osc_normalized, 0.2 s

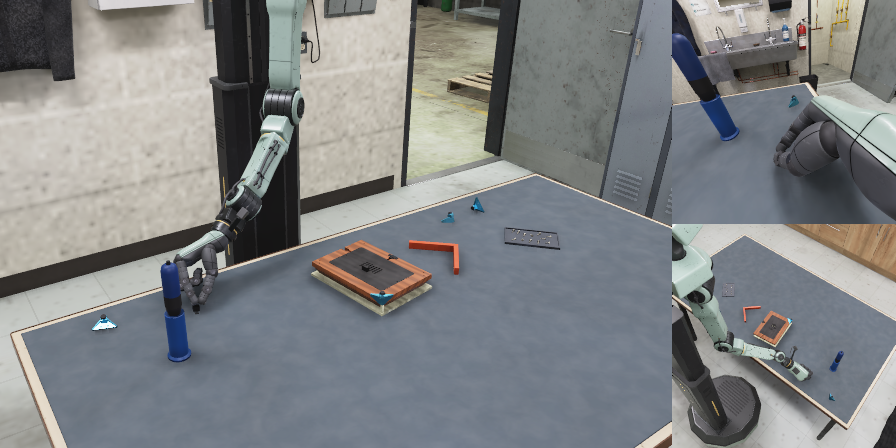R 413 -453 31, 62 -29 -73, -38 -92 4, 0, tips 19 45 148, 23 61 150, 8 53 81, -13 50 72. Base. Camera 1615 -898 836, -74 51 -44, 56 83 1

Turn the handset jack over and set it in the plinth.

[0.003, 0.003, 0.016, -0.019, 0.070, 0.038, 1.00, 0.000, 0.000, 0.000, 0.001, -0.007, -0.004, 0.000, 0.000, 0.000, 0.000, 0.000, 0.000, 0.000, 0.000, 0.000]
